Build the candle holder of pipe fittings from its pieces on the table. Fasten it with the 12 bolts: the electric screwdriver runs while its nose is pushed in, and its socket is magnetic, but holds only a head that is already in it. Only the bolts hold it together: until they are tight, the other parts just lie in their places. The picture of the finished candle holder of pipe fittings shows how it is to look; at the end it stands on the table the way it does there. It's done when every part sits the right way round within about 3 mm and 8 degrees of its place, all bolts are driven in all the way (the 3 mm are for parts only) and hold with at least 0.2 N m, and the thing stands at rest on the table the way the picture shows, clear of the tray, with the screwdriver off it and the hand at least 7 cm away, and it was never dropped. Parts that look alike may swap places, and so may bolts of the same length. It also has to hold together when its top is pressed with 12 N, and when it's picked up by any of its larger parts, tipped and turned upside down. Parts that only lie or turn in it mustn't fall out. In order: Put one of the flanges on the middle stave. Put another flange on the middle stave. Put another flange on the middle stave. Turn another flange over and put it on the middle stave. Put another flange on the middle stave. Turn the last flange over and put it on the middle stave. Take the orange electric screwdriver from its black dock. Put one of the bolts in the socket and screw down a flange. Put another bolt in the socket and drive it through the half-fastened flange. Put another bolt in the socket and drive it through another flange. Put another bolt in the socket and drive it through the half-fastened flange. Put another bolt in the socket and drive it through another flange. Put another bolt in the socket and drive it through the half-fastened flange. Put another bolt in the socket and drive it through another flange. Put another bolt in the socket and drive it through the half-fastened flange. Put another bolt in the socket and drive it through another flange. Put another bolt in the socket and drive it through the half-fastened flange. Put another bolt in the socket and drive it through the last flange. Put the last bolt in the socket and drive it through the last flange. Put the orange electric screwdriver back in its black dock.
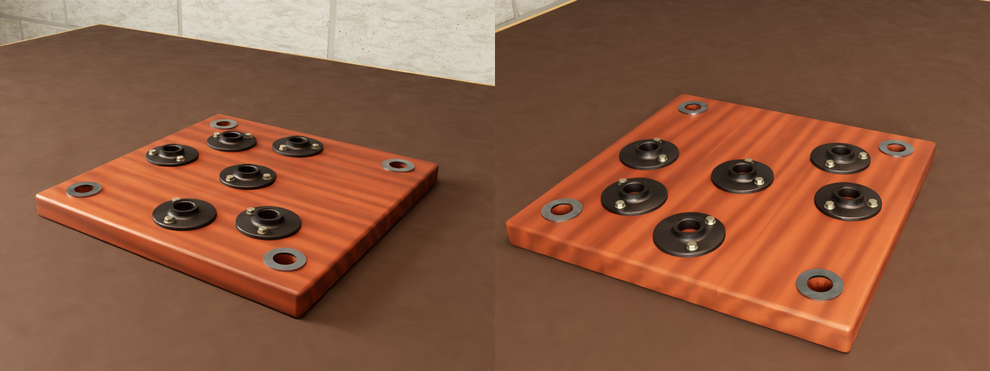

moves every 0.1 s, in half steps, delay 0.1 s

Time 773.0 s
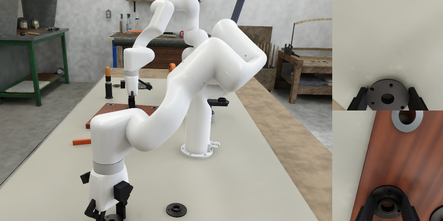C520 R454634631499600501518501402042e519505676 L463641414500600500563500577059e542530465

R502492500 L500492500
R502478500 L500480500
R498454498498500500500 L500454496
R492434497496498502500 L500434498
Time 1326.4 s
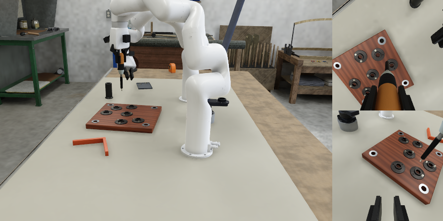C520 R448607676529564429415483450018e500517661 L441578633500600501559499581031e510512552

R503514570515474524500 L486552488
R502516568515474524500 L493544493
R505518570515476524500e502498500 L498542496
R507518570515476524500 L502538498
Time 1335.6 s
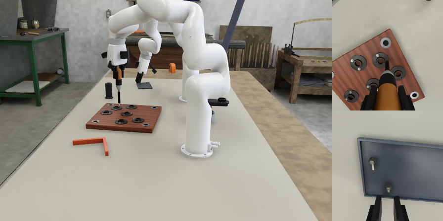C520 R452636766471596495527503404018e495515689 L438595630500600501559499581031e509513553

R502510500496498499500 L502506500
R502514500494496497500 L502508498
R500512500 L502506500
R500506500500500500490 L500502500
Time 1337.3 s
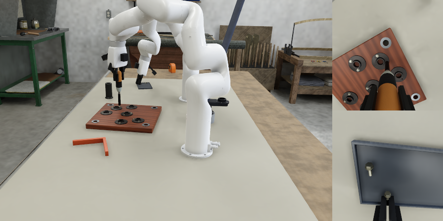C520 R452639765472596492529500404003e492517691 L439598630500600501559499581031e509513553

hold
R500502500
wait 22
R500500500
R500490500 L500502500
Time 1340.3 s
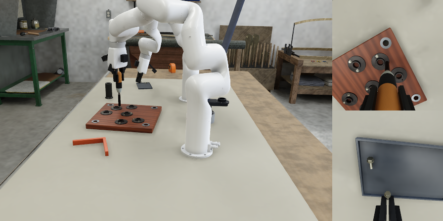C520 R452634764472596492528500404003e497514690 L438599630500600501559499581031e509513553

R500464432487522477500 L503516496
R499478424487524473500e521492457 L503516496
R499486424487526473500 L501516496
R496490422485526474500e494508454 L502516498
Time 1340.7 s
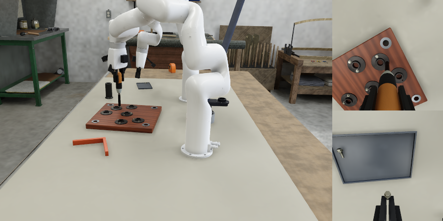C520 R452625751485598488512489401003e505509681 L439600630500600502559499581031e509513553

R498492422485526474500
R496492420485524474500
R498490420485526474500
R498490422487526473500e494512467
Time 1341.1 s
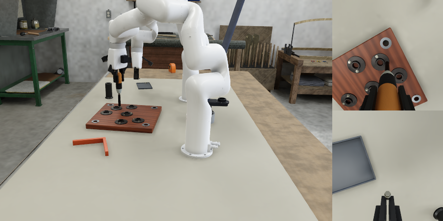C520 R451623734500598478490478403003e505511672 L439600630500600502559499581031e509513553

R498490418485524474500 L502514498
R498488416485524474500
R500486417485526476500e497508478
R498486416485526476500 L502516498
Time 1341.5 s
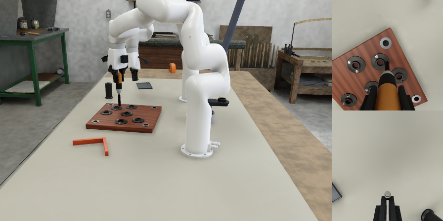C520 R451621717513594467467473410003e505513666 L439600630500600501559499581031e509513553

R500486419485526474500
R500486419485526474500
R498488420485524476500
R498488420485526476500e495506491 L503514496
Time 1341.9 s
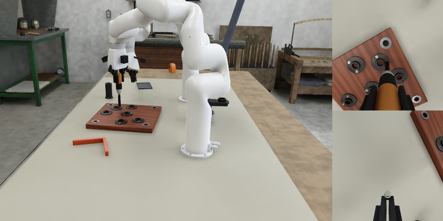C520 R451618699522586454445472421003e505514662 L439600630500600501559499581031e509513553

R498488422485526474500
R496488420485526474500 L502514498
R494488422487526475500 L502516498
R494488422487526475500e501504492
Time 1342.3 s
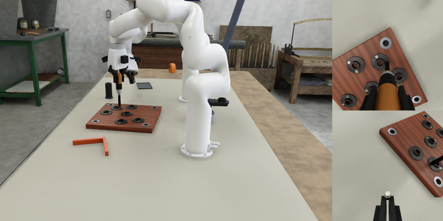C520 R450615681527575440426477437003e504515661 L439600630500600502559499581031e509513553

R496488422485526476500
R496488422485526476500
R496486420485526476500e507500491
R496488422487524477500
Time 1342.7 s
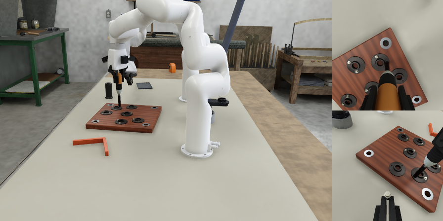C520 R449612664528563428412487455003e505515659 L439601630500600502559499581031e509513553

R497488430487524479500 L502516498
R497488444490520483500
R497490458492514487500
R497488478495508493500
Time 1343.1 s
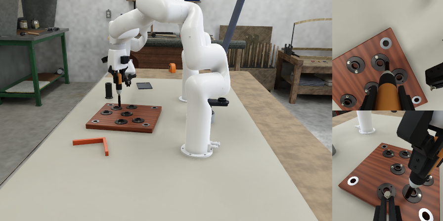C520 R448610648524552418404499471003e508514658 L439601630500600501558499581031e509513553

R501488492
R500492500
hold
R500500500 L502508498
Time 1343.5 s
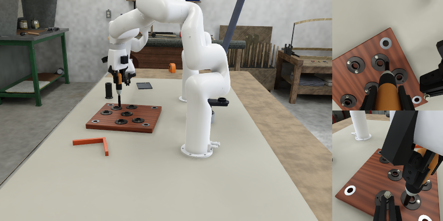C520 R448607645522550416403501475003e509513659 L439601630500600501559499581031e509513553

L500500498
L500494500
L500492500
L500482500
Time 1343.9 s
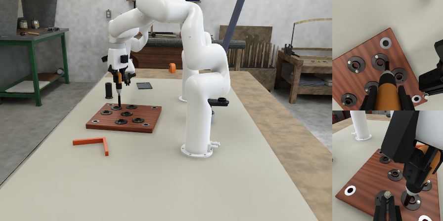C520 R448607645523550416403501475003e509513659 L439600630500600501559499581031e509513553

L500472502
L500466502
L500474500
L498478500
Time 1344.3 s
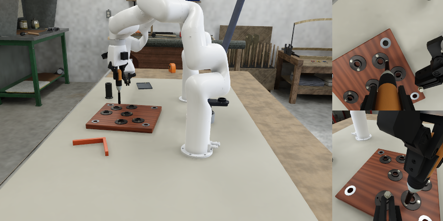C520 R448607645523550416403501475003e509513659 L439595630500600501559499581031e509513552

L498482500
hold
hold
L498498500
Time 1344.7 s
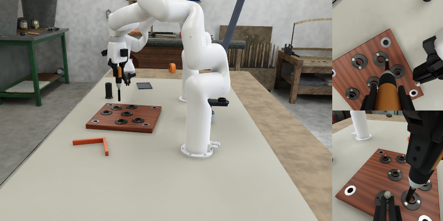C520 R448607645523550416403501475003e509513659 L438592630500600501559499581031e509513552

hold
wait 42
L500490500
L500480500
L502460504
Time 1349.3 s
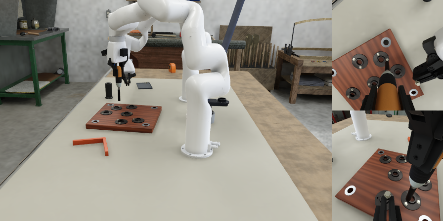C520 R448607645523550416403501475003e509513659 L438591630500600501559499581031e509513552

L505442505500502498500
L512426513
L518418516500502500500
L527414525500504500500
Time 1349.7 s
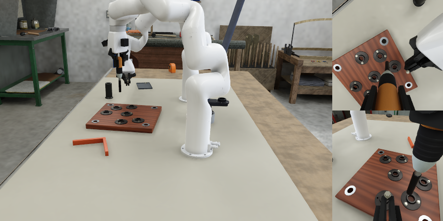C520 R448607645523550416403501475003e509513659 L440578632501600501560499580031e510512551

L530418529500506500500
L530440529
L530462529498502500500
L521488522500502500500
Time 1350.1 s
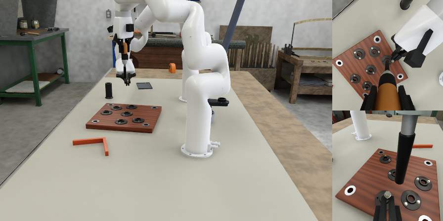C520 R448607645523550416403501475003e509513659 L447562638500600502562499578031e510513553

L514506514
L505510505
hold
L500500500
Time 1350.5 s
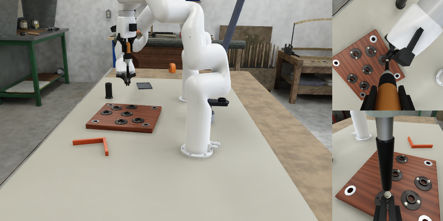C520 R448607645523550416403501475003e509513659 L449563640500600502563499578031e511513554

hold
hold
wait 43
R500498500
R502494498498500498500e498504496
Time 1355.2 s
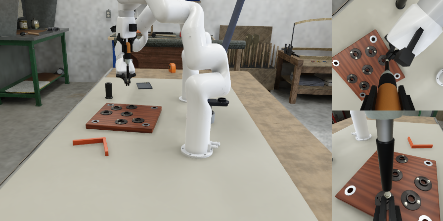C520 R448607645523550416403501475003e509513659 L449563640500600502563499578031e511513554

R502492498496498499500
R500492498496498499500
R500492498
R502492498
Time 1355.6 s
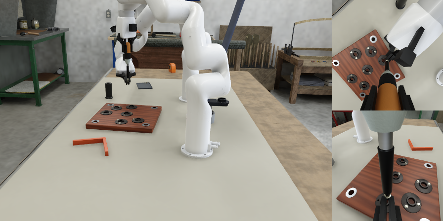C520 R448606645524547415403502474003e509513659 L449563640500600502563499578031e511513554

R500492502
R500494502
R500496500
R500496500 L500498500
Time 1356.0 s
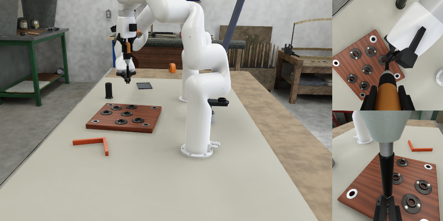C520 R448604644524547415403502474003e510513660 L449563640500600502563498578031e511513554

R500496500
R500496500
L500498500
L500498500498500500500
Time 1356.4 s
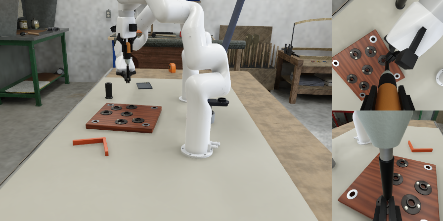C520 R448604644524547415403502474003e510512660 L449563640500600502563498578031e511513554

hold
hold
hold
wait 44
R500502500498500500514
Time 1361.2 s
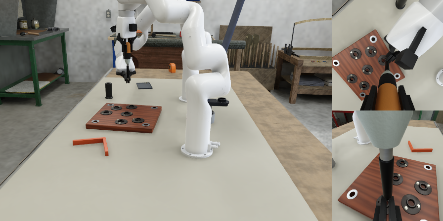C520 R448604644524547415403502474003e510512660 L449563640500600502563499578031e511513554

R500502500498500500505
hold
hold
R499498504
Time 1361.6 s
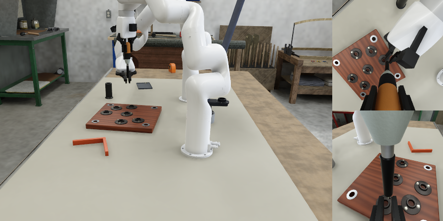C520 R448604645524547415403501474011e510512660 L449563640500600501563499578031e510513554

R494498515
R492500533502498502500 L500494498
R493504555504496503500 L501486494
R497506571505490509500e470512504 L502492486
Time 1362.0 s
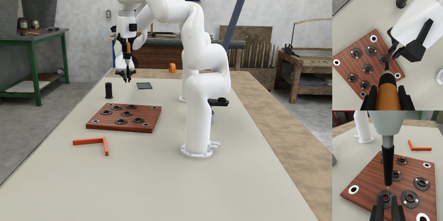C520 R447604650524548416404501473011e508513661 L449563640500600501563499578031e510513554

R502510582510484517500 L505520473
R506514584513478521500 L507552463
R508514580515476522500 L509568461
R509514575515476524500e494502503 L509570463
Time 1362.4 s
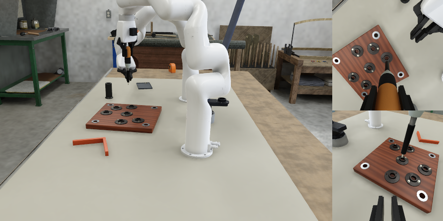C520 R448606668528558423409491461011e503515663 L450569634500600501563499578031e513510549

R510514577515476524500 L510570465
R511514575515476522500 L506560471
R510514577517476524500 L501550480
R511516573517476524500e506496501 L501544490
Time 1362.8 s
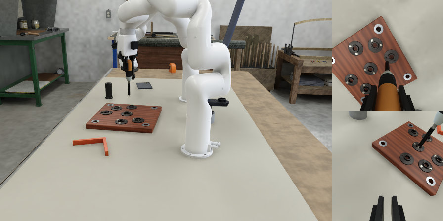C520 R450609685529571435420481443011e502514664 L452584627500600501563499578031e516507543

R511516573517476524500 L501542494
R511516575517476524500 L501540496
R509514575515476524500e508494503 L500530498
R511514575515476522500 L500518500
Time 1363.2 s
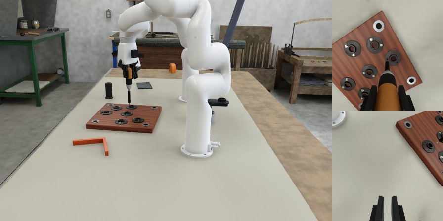C520 R453613701525583450436475428011e504513665 L452593626500600501563499578031e516507543

R512514577517476522500 L500506498
R510514577517478524500
R505514576515478524500e507494507
R507516576515478524500
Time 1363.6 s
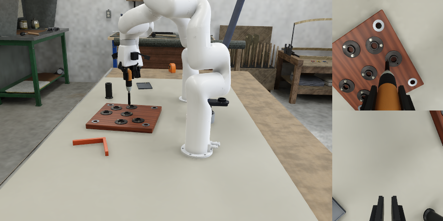C520 R455616719517591463454474415011e505512667 L452595625500600501563499578031e516508543

R508516578517476524500
R508516578517476524500
R508514580515478524500
R510516579515478524500
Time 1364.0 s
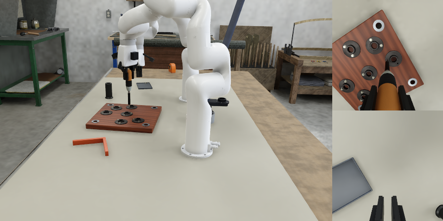C520 R457619736506597476476478405011e507510671 L452595625500600501563499578031e516508543

R508516578517476524500e508492533
R509518575517476524500
R507516574515478526500
R505514574515478524500
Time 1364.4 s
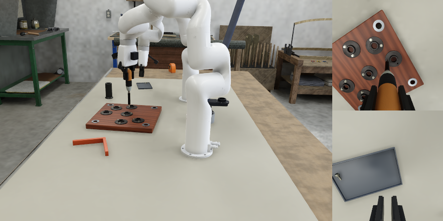C520 R459622753491599487496487401011e509508680 L452595625500600501563499578031e516508543

R505514574517478524500
R502514568515480524500
R505522560513484521500
R503530544510486515500
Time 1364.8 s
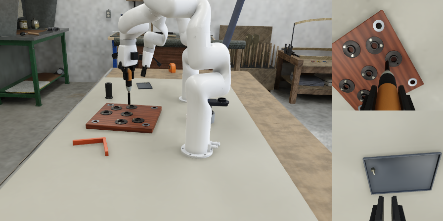C520 R461626769476597495514498401011e509508690 L452595625500600501563499578031e516508543

R503538526505492509500
R501540512503498506500
R500538502
R498524500
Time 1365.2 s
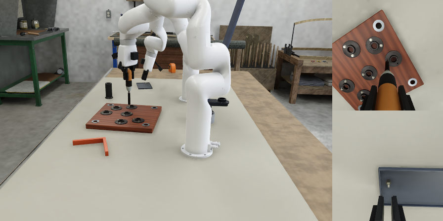C520 R462634774471596497519503402011e501512695 L452595625500600501563499578031e516508543

R500510500
hold
R500500500
hold
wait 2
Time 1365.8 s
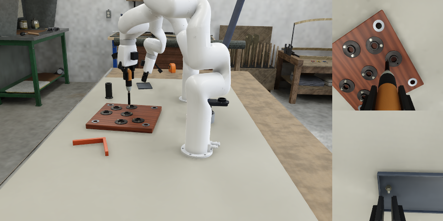C520 R462636774470595497519503402011e499513696 L452595625500600501563499578031e516508543

hold
hold
hold
hold
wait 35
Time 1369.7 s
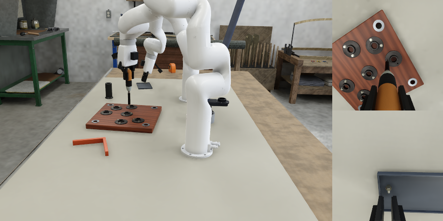C520 R462636774470595497519503402011e499513696 L452595625500600501563499578031e516508543

hold
hold
hold
hold
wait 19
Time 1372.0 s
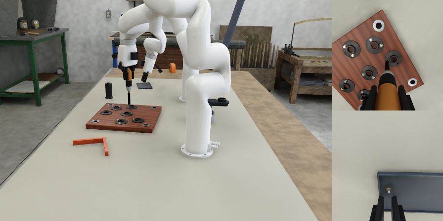C520 R462636774470595497519503402011e499513696 L452595625500600501563499578031e516508543

R500502500 L500500502
R500508498496496499500 L500504502
R500512498494494497500 L498508502
R500512498 L500506500
R500508498500500500497 L500504500
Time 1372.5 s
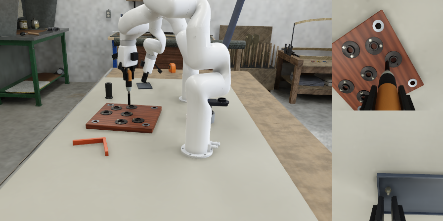C520 R462638774472596494521501402011e497514697 L452596626500600501563499578031e515508544

R500504500500500500500 L500502500
L500504500
R498504500e492506497 L500504500
R498506502
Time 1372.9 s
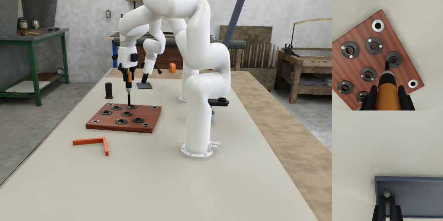C520 R461639773472596494522500402006e496515698 L452597626500600501563499578031e515508544

hold
hold
R500502502502500500495
hold
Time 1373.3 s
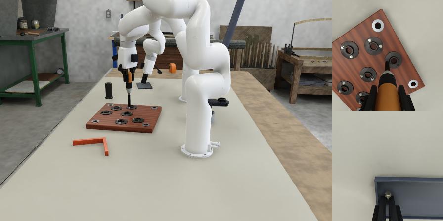C520 R461639773472596494522500402006e495515697 L452598626500600501563499578031e515508544

hold
R500502502
hold
hold
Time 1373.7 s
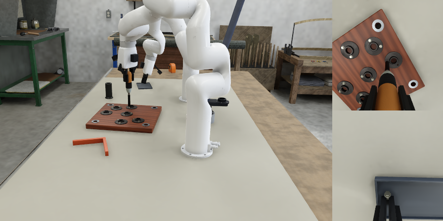C520 R461639773472596494522500402003e495515697 L452598626500600501563499578031e515508544

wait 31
L500500500
R500492502 L500504500
R500480502 L502510500
R499456492498502498500 L502512500
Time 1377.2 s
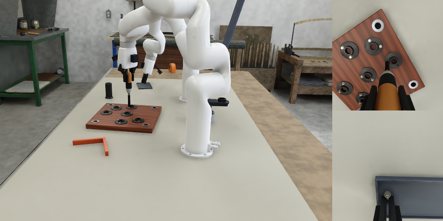C520 R461638774472596495521501402003e496515697 L452598626500600501563499578031e515508544

R499442476495506493500 L502510500
R494446452494512485500e556470463 L504514498
R490462423489516477500 L503516496
R488476407488520471500e539482459 L503516496e507500505
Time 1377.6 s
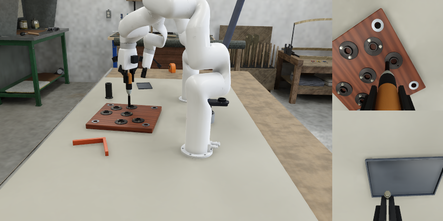C520 R460627766478597493515496401003e506509692 L452599626500600501563499578031e515508545

R494484406488522469500e521492455
R494492402486522469500
R496492406486522471500e492506449 L504514498
R494490400486522471500
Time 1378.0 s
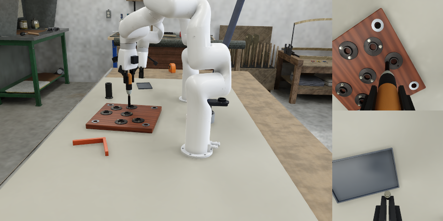C520 R458624746497599486496485401003e512507682 L452600626500600501563499578031e516508545

R492486402486522471500 L504514498
R490486403486522471500 L504516498
R490486403486522469500
R494488404486522469500e482514470
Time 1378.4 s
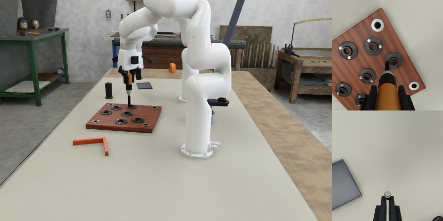C520 R456621724515596476476480405003e510509671 L452600626500600501563499578031e516508545

R492486404486522471500
R492488404486522471500
R492486404486524469500 L504516498
R490488406486522469500e476516485
